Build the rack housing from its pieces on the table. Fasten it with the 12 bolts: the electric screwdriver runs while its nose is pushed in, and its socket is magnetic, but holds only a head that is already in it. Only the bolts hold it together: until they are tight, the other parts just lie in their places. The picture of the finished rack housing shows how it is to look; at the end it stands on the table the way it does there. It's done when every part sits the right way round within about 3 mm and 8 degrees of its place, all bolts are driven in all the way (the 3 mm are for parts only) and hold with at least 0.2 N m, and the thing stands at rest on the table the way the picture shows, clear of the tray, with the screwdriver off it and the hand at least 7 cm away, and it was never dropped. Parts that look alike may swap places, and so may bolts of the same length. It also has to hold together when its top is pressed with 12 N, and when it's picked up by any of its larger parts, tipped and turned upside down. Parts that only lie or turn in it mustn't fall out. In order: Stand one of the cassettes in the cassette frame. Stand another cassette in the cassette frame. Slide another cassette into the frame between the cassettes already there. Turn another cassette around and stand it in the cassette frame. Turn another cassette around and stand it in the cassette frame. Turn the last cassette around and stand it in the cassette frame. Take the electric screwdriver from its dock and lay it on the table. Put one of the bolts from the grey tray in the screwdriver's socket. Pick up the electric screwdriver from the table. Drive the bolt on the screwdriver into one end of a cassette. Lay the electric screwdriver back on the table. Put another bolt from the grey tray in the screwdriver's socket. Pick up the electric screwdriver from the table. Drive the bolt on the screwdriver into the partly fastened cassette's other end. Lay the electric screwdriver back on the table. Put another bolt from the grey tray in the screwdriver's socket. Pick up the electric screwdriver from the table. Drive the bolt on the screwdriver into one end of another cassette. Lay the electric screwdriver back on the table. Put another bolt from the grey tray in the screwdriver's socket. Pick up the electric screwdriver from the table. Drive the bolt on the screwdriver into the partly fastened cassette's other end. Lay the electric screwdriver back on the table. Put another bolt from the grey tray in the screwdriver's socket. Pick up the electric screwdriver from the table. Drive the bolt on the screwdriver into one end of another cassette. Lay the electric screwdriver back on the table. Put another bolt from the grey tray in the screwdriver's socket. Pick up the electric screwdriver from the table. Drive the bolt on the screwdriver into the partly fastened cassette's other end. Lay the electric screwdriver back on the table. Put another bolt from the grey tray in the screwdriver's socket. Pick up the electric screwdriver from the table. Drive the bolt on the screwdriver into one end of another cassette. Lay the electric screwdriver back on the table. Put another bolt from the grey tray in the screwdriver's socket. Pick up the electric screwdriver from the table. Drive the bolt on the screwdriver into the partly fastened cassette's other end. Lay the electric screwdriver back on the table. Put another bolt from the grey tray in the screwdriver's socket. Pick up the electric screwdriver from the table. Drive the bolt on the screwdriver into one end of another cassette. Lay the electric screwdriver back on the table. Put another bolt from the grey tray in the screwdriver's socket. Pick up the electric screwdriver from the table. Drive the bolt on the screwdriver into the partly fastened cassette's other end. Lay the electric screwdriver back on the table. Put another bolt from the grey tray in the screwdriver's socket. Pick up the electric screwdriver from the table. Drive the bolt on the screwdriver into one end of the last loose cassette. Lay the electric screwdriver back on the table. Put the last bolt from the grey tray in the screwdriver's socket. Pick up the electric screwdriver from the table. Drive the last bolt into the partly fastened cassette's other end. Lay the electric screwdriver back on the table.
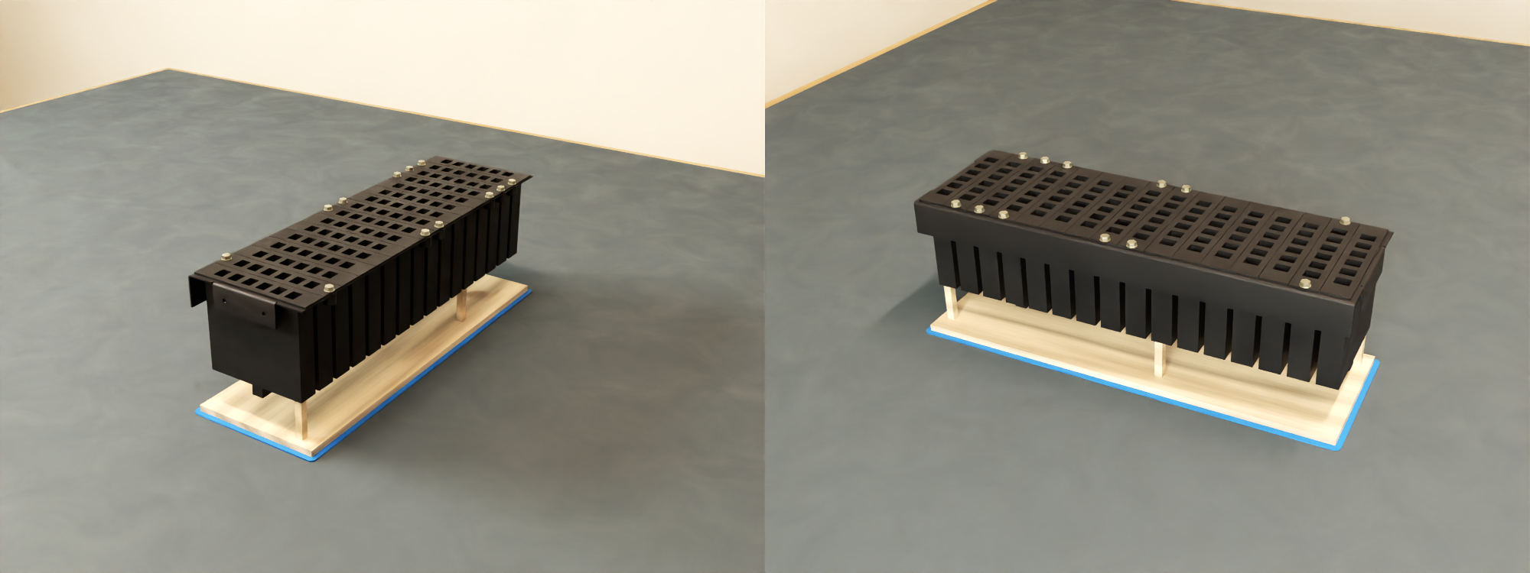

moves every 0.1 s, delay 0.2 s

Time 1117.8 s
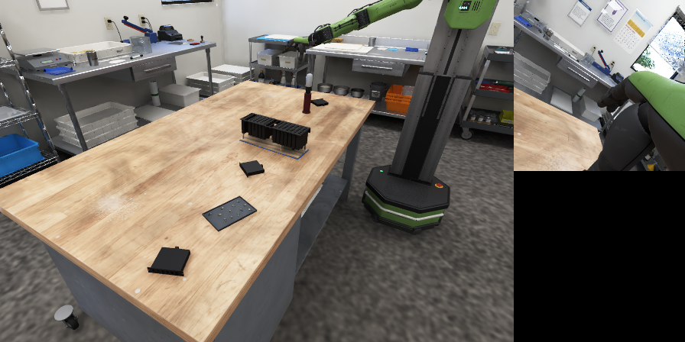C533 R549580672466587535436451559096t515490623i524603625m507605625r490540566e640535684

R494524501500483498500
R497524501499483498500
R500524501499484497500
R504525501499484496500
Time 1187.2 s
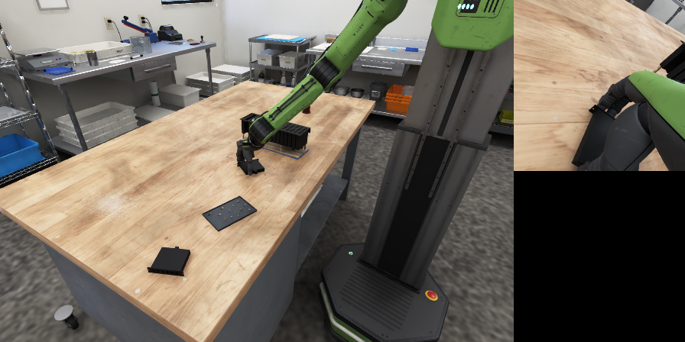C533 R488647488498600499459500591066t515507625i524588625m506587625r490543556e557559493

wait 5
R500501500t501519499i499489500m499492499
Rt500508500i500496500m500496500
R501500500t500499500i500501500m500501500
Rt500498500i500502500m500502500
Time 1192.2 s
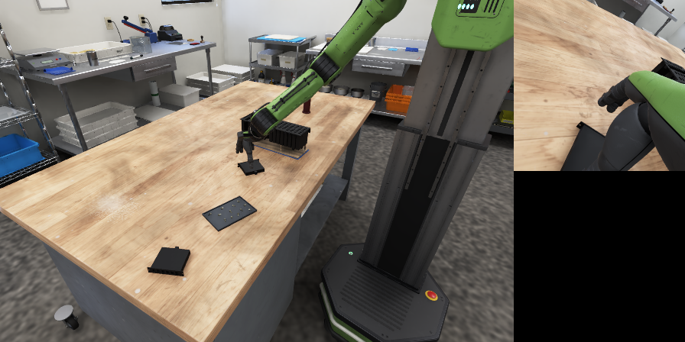C533 R488636488494600504459494591096t515490624i524604625m507605625r490540566e557557499

R489495531501488505500
R486491539501483506500
R488488539501480505500
R491486534501479504500
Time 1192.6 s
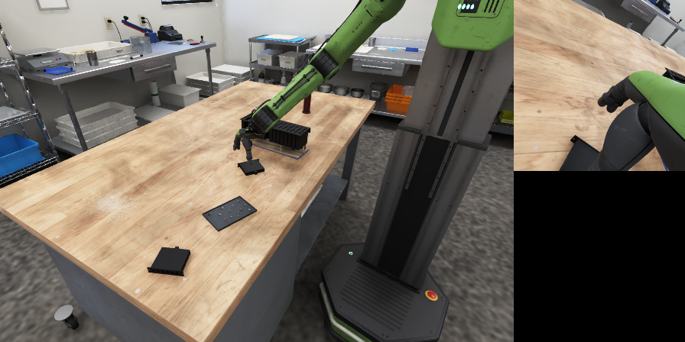C533 R484635496489599505450491586096t515490624i524604625m507605625r490540566e558553506

R494485526500478502500
R496485519500476500500
R501486513499476497500
R505488508498476495500
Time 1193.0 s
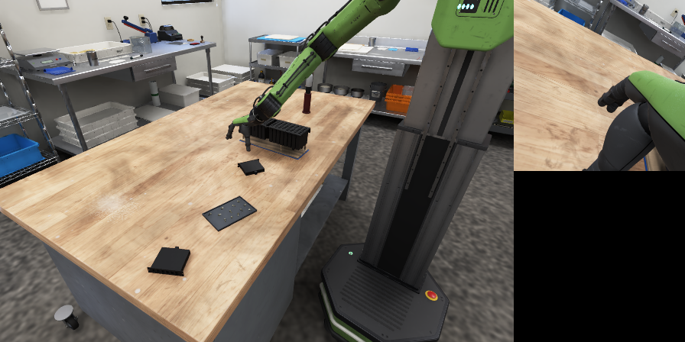C533 R480630510482598501426486566096t515490624i524604625m507605625r490540566e558539522

R509491504498479494500
R511494501498483493500
R510497500499488494500
R508499500499492496500
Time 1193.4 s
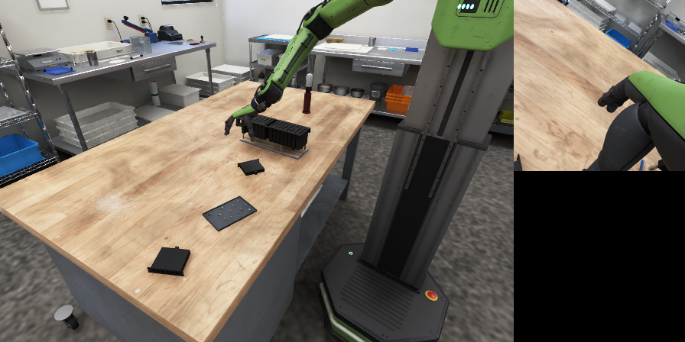C533 R482625514490599494407493537096t515490624i524604625m507605625r490540566e554523530

R505499500
R501499500500499499500
hold
hold
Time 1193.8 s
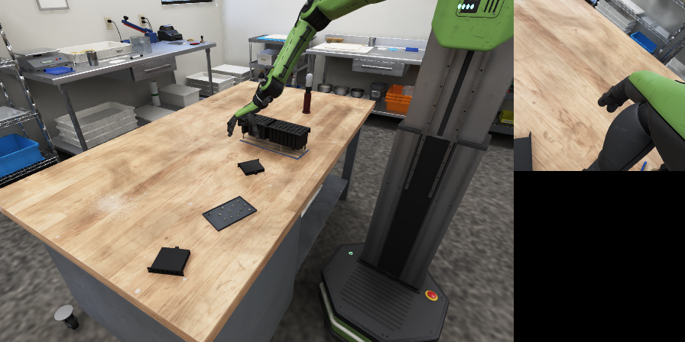C533 R486624513497600491403499524096t515490624i524604625m507605625r490540566e551518531

R501500500500500500500
R500500498 B500500507
R497499489500498501500 B500500523
R493498476500495502500 B500500541
R493498468500493503500 B500500549
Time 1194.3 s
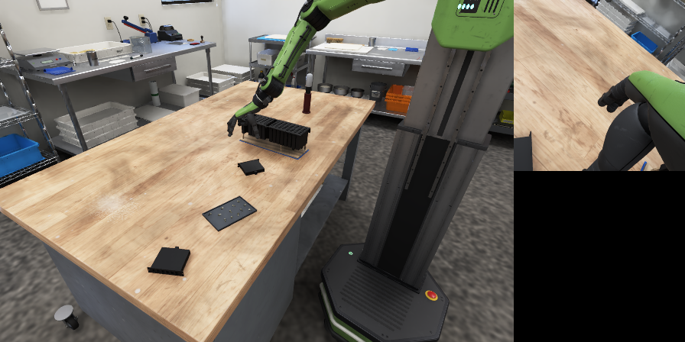C533 R486624513497600491403499523096t515490624i524604625m507605625r490540566e551518531

R496499474500495502500 B500500545
R500499492 B500500531
R502500515500503499500
R502501530500506498500
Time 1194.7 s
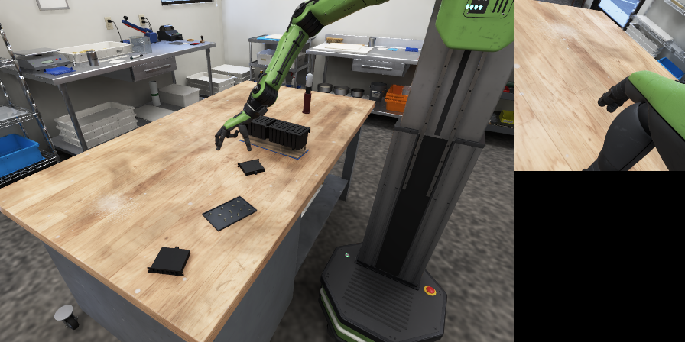C533 R477624481496599491400496503096t515490624i524604625m507605625r490540566e542522518

R502502530500506498500
R502501518500504498500
R501500507
hold
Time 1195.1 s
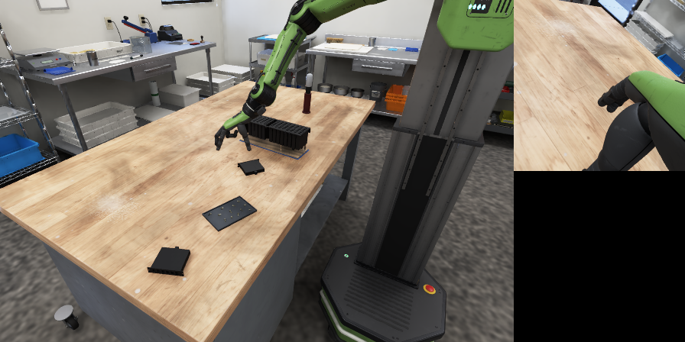C533 R478624487498600491400498507096t515490624i524604625m507605625r490540566e540519517

hold
hold
hold
hold
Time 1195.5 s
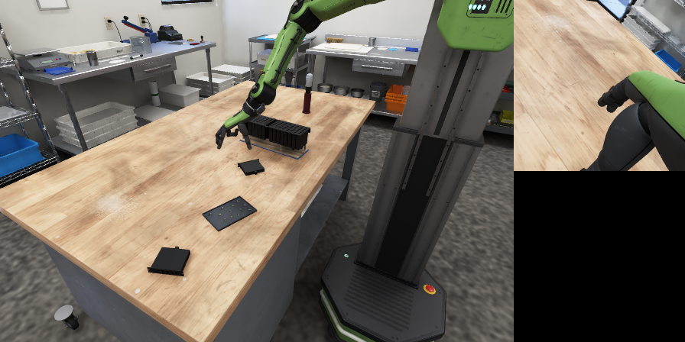C533 R478624489498600491400499509096t515490624i524604625m507605625r490540566e540518517

hold
hold
hold
hold
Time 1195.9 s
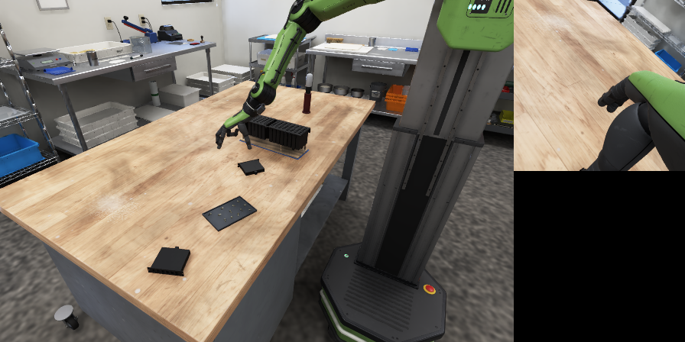C533 R478624489498600491400499509096t515490624i524604625m507605625r490540566e540518517

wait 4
R500501500
R500506500e500507500
R500514500e499514500
R500518500e499518500
R499516500e499516500
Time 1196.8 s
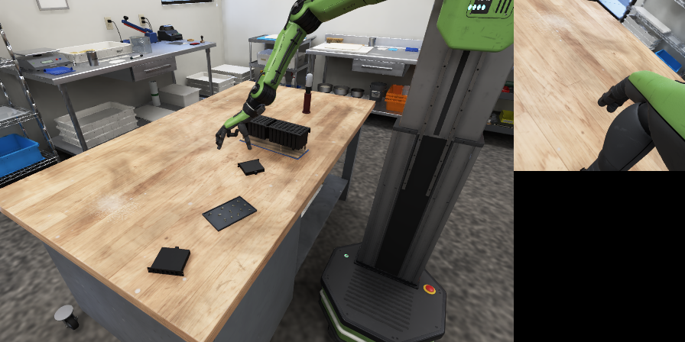C533 R478625489498600491400499508096t515490624i524604625m507605625r490540566e540519517

R500510500
hold
hold
hold
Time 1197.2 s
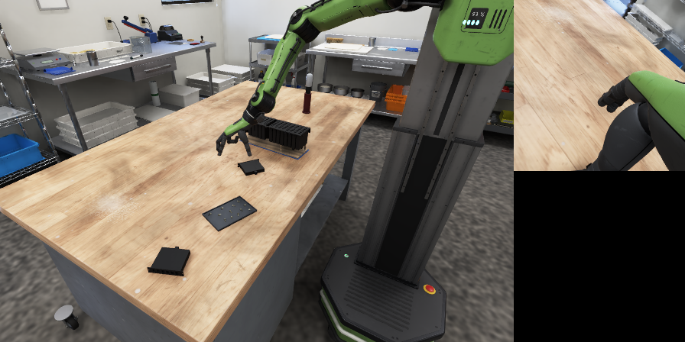C533 R478632489498600491400499509096t515490624i524604625m507605625r490540566e540526517

hold
hold
hold
R501500500500499500500
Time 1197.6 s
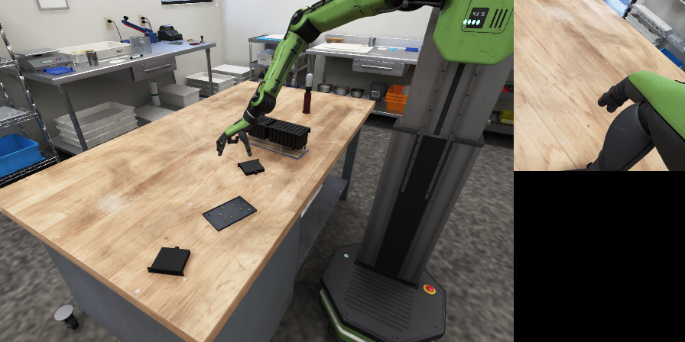C533 R478632489498600491400499508096t515490624i524604625m507605625r490540566e541526517

R504502501500496498500
R508505503500491496500
R511508505499486495500
R514508507499483494500
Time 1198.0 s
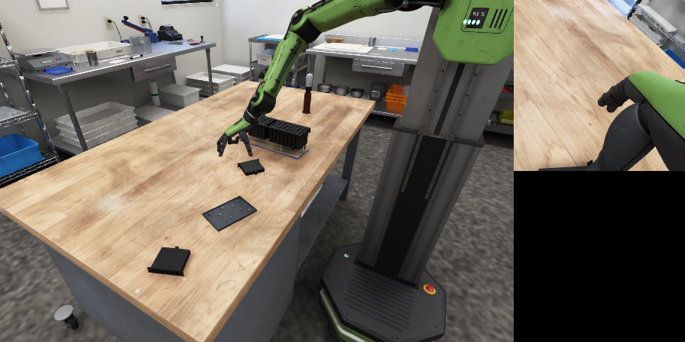C533 R479633489500600491400501504096t515490624i524604625m507605625r490540566e541526517

R516507509498481494500
R517505509498481495500
R515502508497484496500
R513500507497487497500
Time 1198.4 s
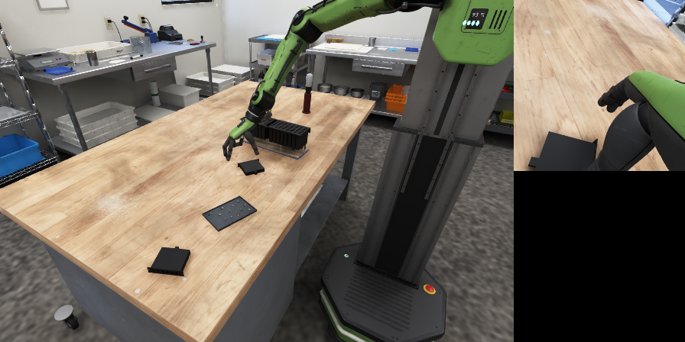C533 R486636493511599490403508478096t515490624i524604625m507605625r490540566e542526519

R510499505498490498500
R507499503499493499500
R503499501
hold
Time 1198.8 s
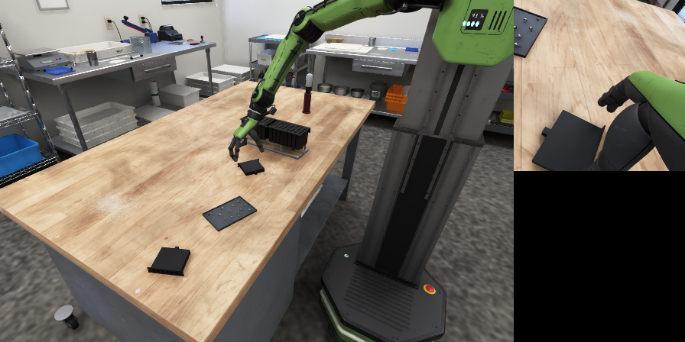C533 R491636495517598489409511460096t515490624i524604625m507605625r490540566e543526520

hold
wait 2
Ri499500500m499497500
Rt500499500i497501500m498480497
Ri494501499m498453482
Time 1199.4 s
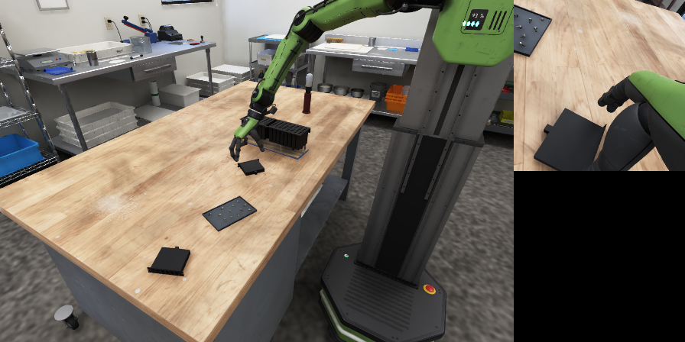C533 R491636495517598489410511459096t515490624i524604625m507605625r490540566e543526520

Rt500498500i493501499m500446458
Rm502464455
Rm502487469
Ri499503499
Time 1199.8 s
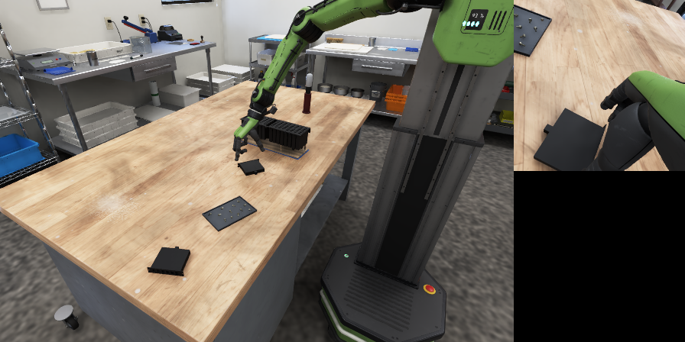C533 R491636495517598489410511459073t515488623i517602625m505549595r490540566e543526520

hold
hold
hold
hold
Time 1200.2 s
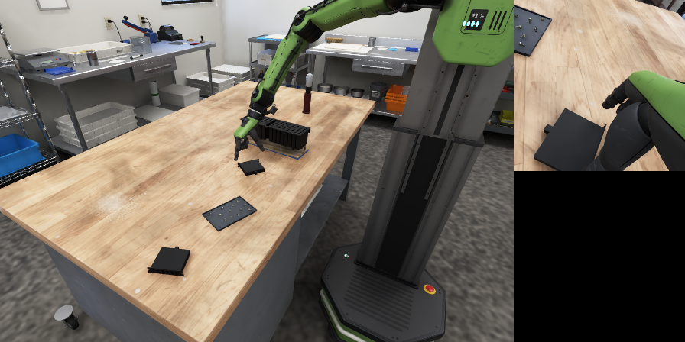C533 R491636495517598489410511459072t515488623i515605624m507544575r490540566e543526520

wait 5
Rt500502501i500499501
R499502501498500501500
R499504502496500502500
R500508503494501503500
R502512503493502503500
R503515502495502504500
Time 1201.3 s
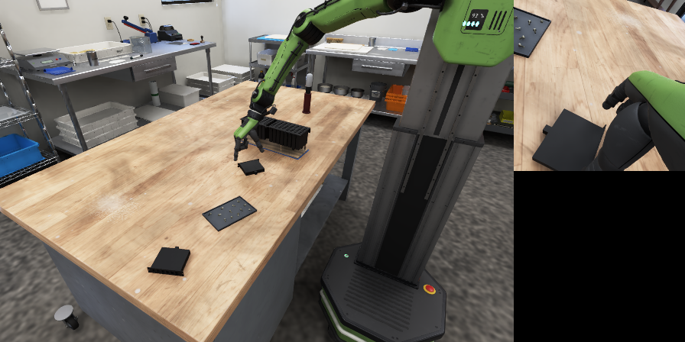C533 R491637496516598487409509458069t515490624i515604624m507544575r490540566e545528520

R503516500500502505500
R502515498503502505500
R501513498504501504500
R501509498503501503500
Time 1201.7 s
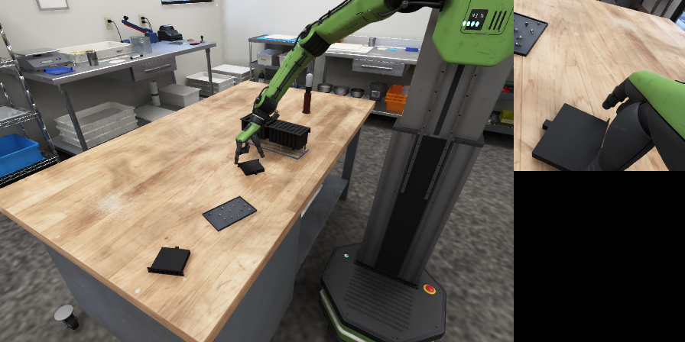C533 R492643496510598480408502460069t515490624i515604624m507544575r490540566e551538519

R501506499502501502500
hold
hold
hold
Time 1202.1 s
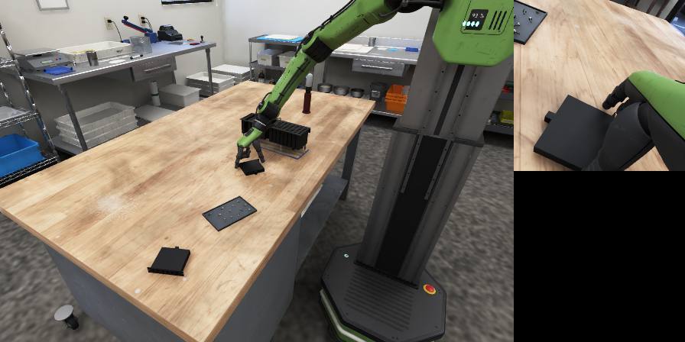C533 R492647496506599485408500462069t515490624i515604624m507544575r490540566e553542517

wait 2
Rt500507501i499489501
Rt500512501i499483501
R500500500t500513500
Rt500510499i500495500
R501500500501500500500t500499500i501497500
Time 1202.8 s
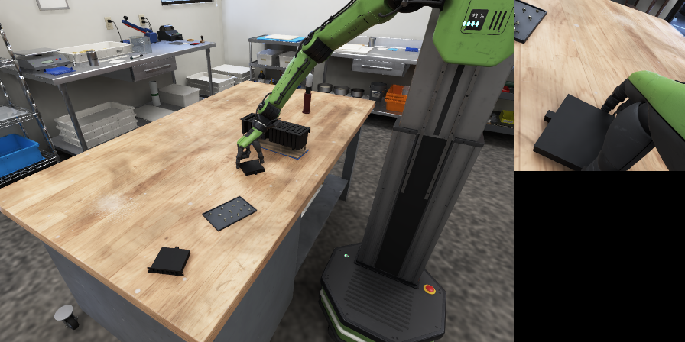C533 R492647496506599485408500462057t515497625i515593625m507544575r490540566e553542517

Rt500503501i501492501m500500498r500500499
Rt500507502i501487501m500500497r500500497
Rt500510501i500490500m500500497
Rt500511501i500489500m500500497r500500497
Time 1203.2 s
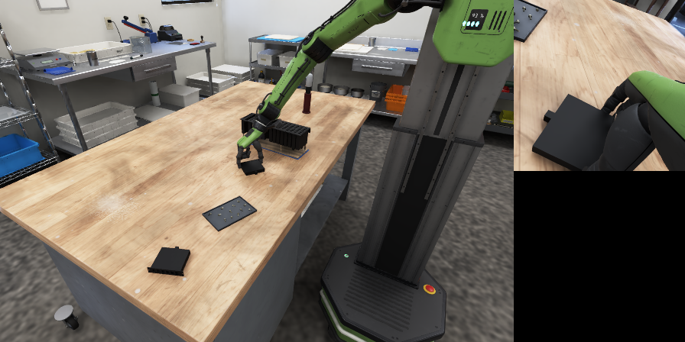C533 R492648496506599486408500462053t515499624i515589625m507544574r490540566e553542517

Rm500500497r500500497
Ri501489500m500500497
Rm500500497r500500497
Rm500500497
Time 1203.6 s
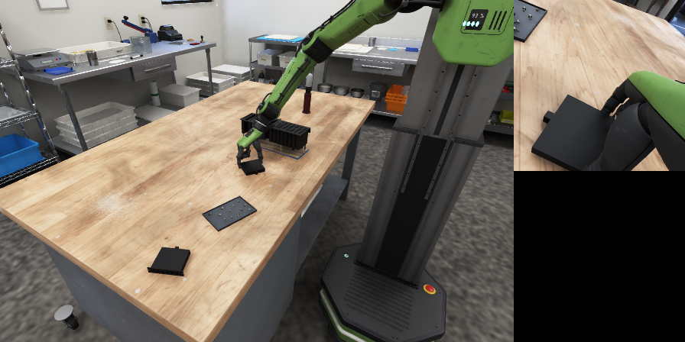C533 R492648496506599486408500462051t515500625i515588625m507544570r490540562e553542517

Rt501514501i501486500m500500497r500501497
Rt501524500i502477499m500500497
Rt501531498i502470496
Rm500501498r500501499
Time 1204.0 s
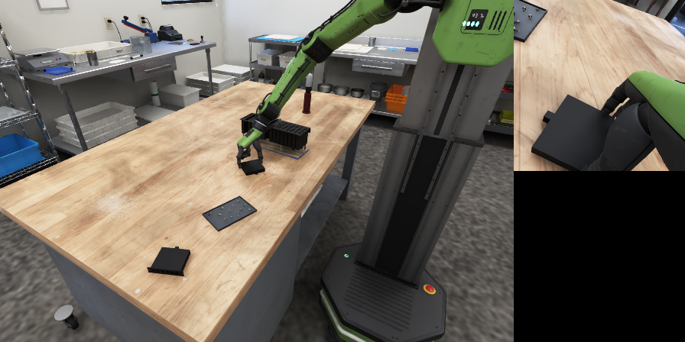C533 R492648496506599486408500462051t515500625i515588625m507544566r490541559e553542517

Ri502469496
Rr500501499
Ri503470496m500500499
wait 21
Rt502530498
hold
hold
hold
hold
hold
hold
R499494500500499499500
R498484500500497497500
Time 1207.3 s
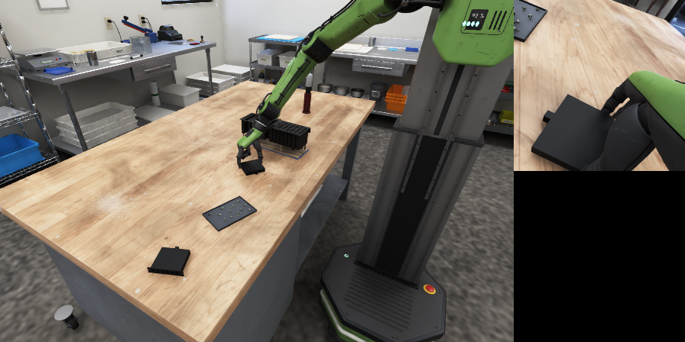C533 R492648496506599486408500462050t516501625i515588625m507545563r490543556e553542517

R498478493500494497500
R498480479501490499500
R497485466502488503500
R496490457502487506500
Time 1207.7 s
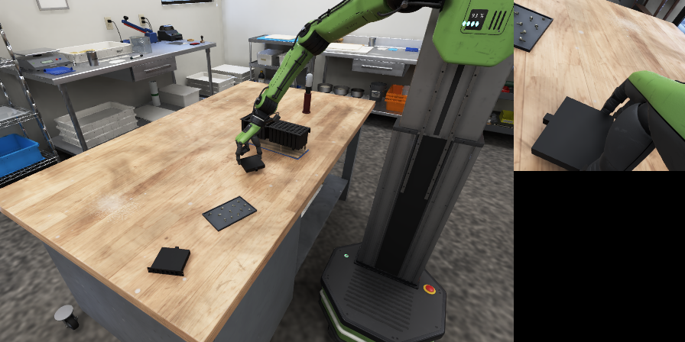C533 R491641494510599486410503456050t516501625i515588625m507545563r490543556e549536519

R496491453502487508500
R497491453502487509500
R498489454502487510500
R499486454502487510500
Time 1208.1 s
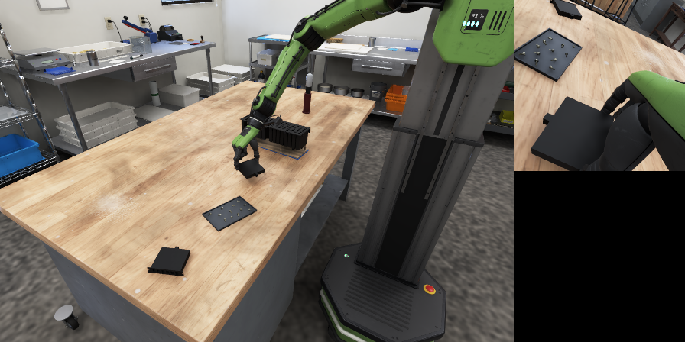C533 R489637475503600491421497439050t516501625i515588625m507545563r490543556e545532518

R499483454502487510500
R500481454502488510500
R502480456502488511500
R503479457502488511500
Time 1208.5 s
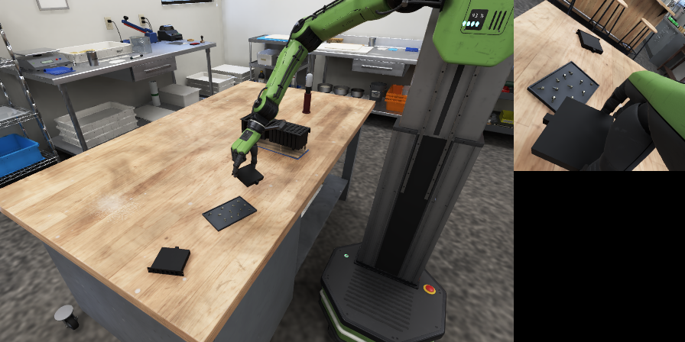C533 R488631456489599495435489425050t516501625i515588625m507545563r490543556e542533515

R504477458502488512500
R506475458502488512500
R507472459502489512500
R507470462502489512500
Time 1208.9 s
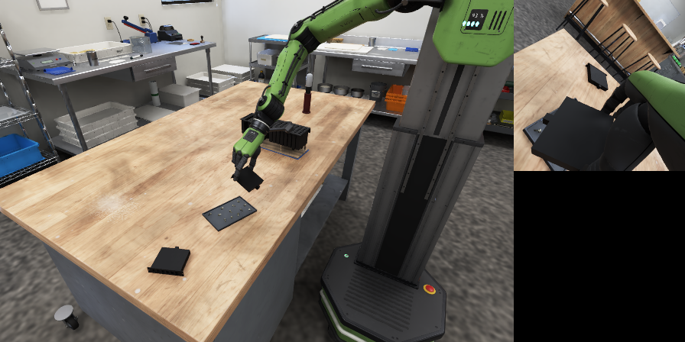C533 R488621437474596495452483414050t516501625i515588625m507545563r490543556e540534512

R507468465503489513500
R508467466503489513500
R509468469502490513500
R508471474502491511500
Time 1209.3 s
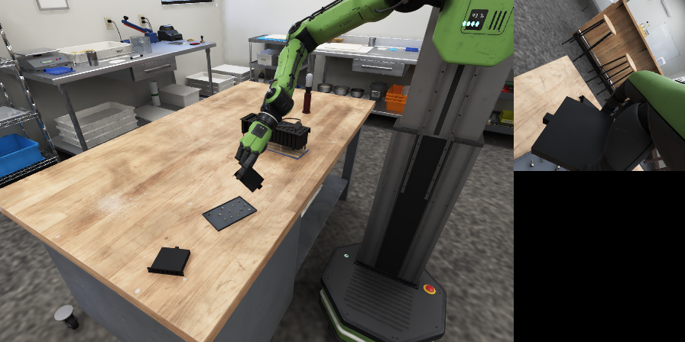C533 R491608421457590494471480406050t516501625i515588625m507545563r490543556e538535510

R507476481502493509500t501531498
R505483487501495507500
R503490492500497504500
R501495496500499502500
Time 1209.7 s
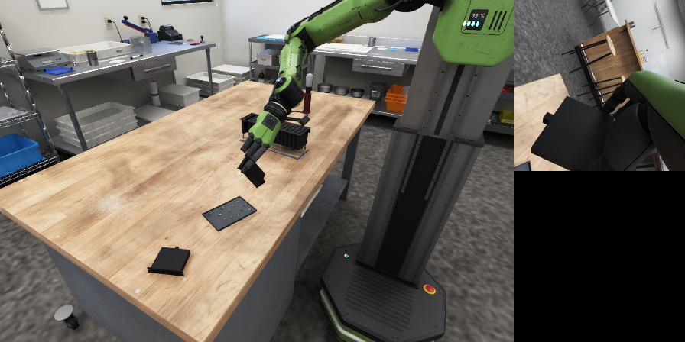C533 R493596411445583492485480403050t516501625i515588625m507545563r490543556e536535507

hold
hold
hold
hold
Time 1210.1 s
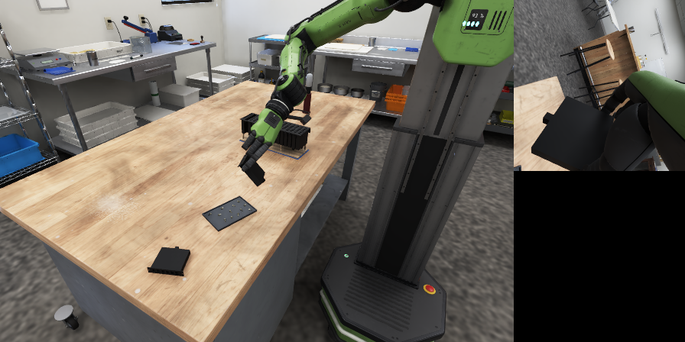C533 R493594409443581491487480403050t516501625i515588625m507545563r490543556e536536507

B493500500
B479500500
B463500500
B452500499
R503497505 B445500499
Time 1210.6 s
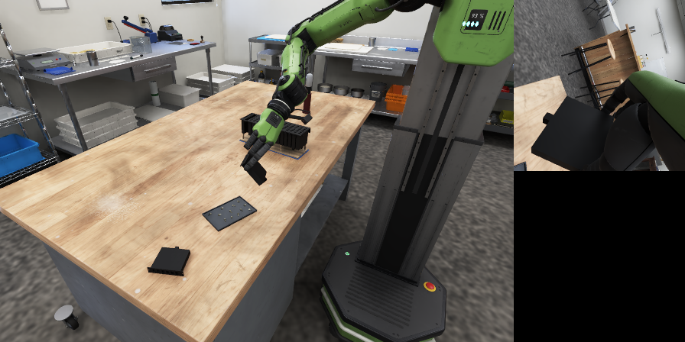C533 R496595413443582491487481403050t516501625i515588625m507545563r490543556e538536510

B445500499
B450500499
B460500500
R500500498 B474500500
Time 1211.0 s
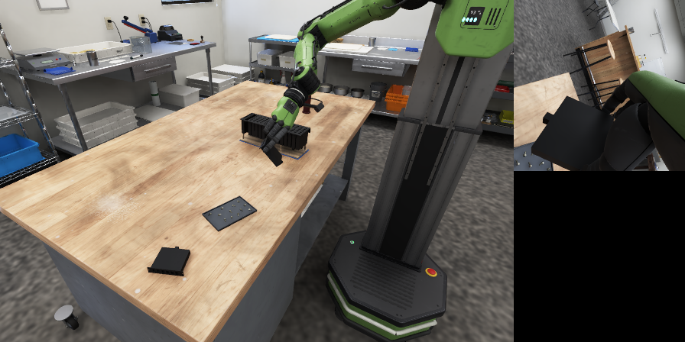C533 R508594435443581491487480403050t516501625i515588625m507545563r490543556e550536529

B489500499
R498502498 B499500494
R495503501502501499500 B502500484
R494502508502503498500t500531498 B501500472
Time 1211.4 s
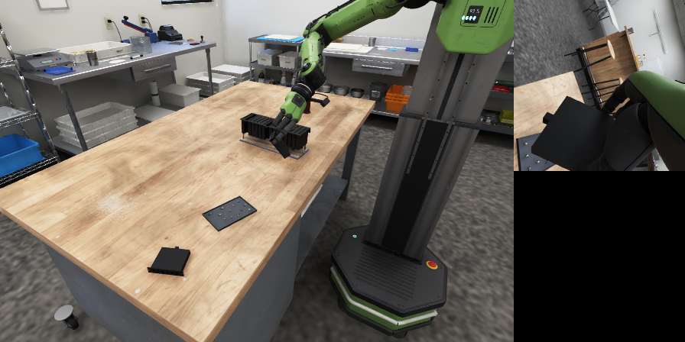C533 R514594444443581491487480403050t516501625i515588625m507545563r490543556e556536540

R494501514502505498500 B500500462
R494501516503505498500 B500500453
R494502515503505498500 B500500444
R494503512503505498500 B500500437
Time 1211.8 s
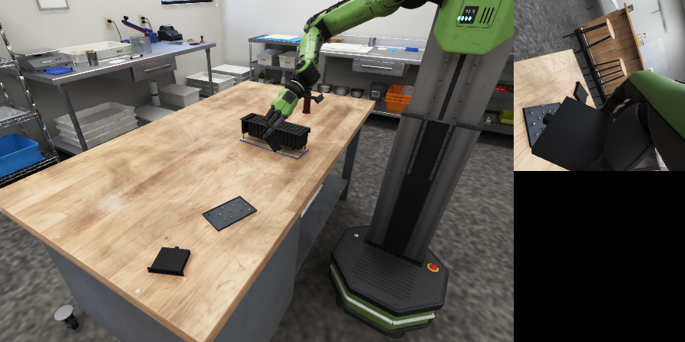C533 R508595460444583502473484405050t515501625i515588625m507545563r490543556e558532547

R495503511502505498500t502531498 B500500431
R498502511502504499500 B500500426
R500501509502503499500 B500500422
R501502505501503500500 B500500420
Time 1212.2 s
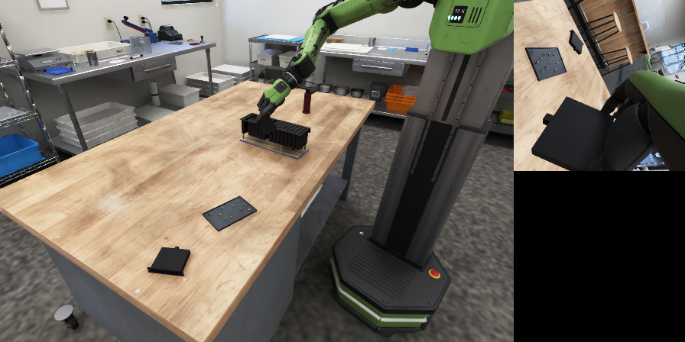C533 R505597496450584519448488415050t515501625i515588625m507545563r490543556e569527565

R503507498501503501500 B500500420
R504506495 B500500422
R501500497 B500500424
R498495501500499500500 B500500429
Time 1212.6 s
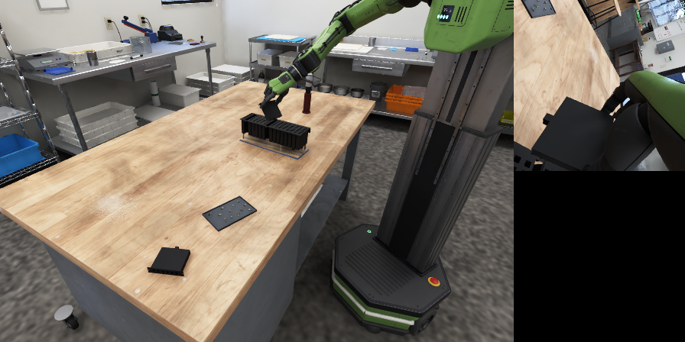C533 R514599533457584533427489433050t515501625i515588625m507545563r490543556e593530584

R497493502499498500500 B500500434
R497494498499497500500 B500500440
R498496493499496501500 B500500449
R498496489499496502500 B500500458
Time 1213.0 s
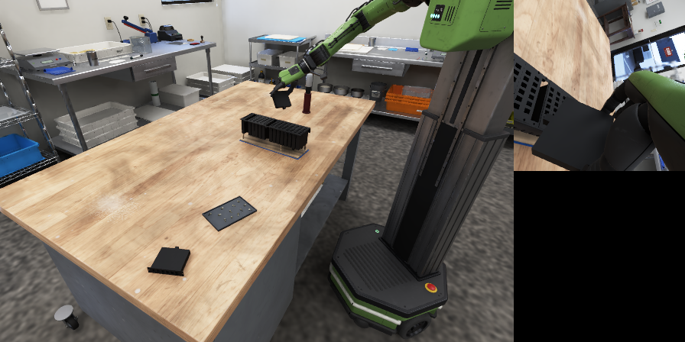C533 R527597563464584540415489448050t515501625i515588625m507545563r490543556e615528596

R496496486499495503500 B500500468
R495497485499495503500 B500500478
R495497485500495504500 B500500489
R495497484500495504500
